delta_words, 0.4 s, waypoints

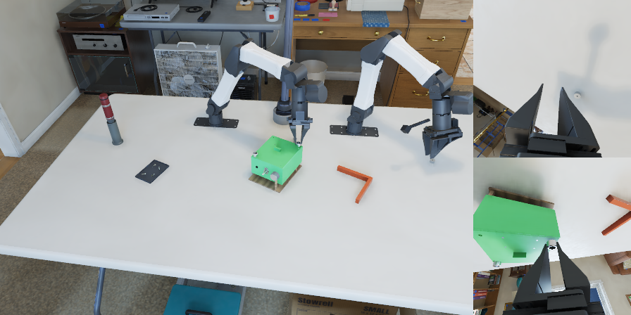R 180 859 1116, -3 87 -50, 100 -1 -9, 17. L 635 889 1051, 14 93 -33, -2 34 94, 32. Camera 979, -3 64 77, 100 5 0

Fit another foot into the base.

R close 1 L right 55 down 39 away 55 tipaway 16 ccw 14 tipleft 8
